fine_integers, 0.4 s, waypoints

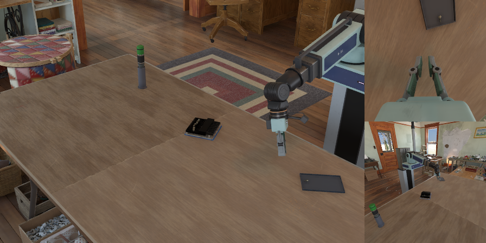R 569 76 74, 9 31 -95, 84 48 24, 15. Base. Camera 1782 924 1040, -56 -66 -50, -76 65 -1
56922,7609,7413,-14803,-26449,-4936,1471,0,0,0

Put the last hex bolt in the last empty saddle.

56575,18023,5337,-11132,-29256,-832,1469,-3,-56,0
